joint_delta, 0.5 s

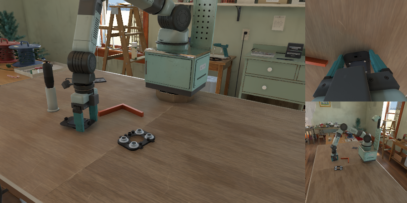R joints 23 62 18 96 -37 27 -84, 492 -114 22, 0 0 -100, 97 23 0, 78. Camera 1023 478 414, -80 -48 -37, -52 85 3

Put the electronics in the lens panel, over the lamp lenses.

R504482507513502507496493
